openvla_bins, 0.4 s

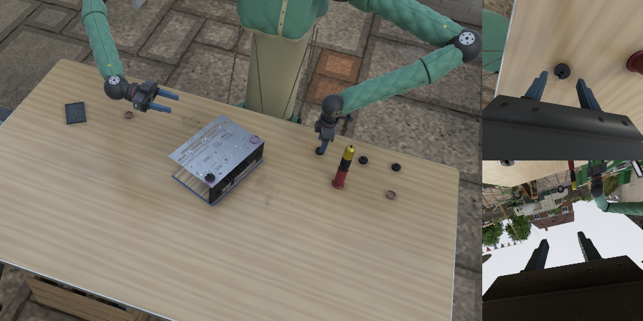R -240 -197 1771, 95 29 -15, 31 -72 62, 56. L 321 -67 2039, -8 64 77, -1 77 -64, 56. Base. Camera 1554, 7 -64 -77

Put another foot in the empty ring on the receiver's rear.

128 128 128 128 128 128 131 128 129 129 128 128 128 131 128 128 128
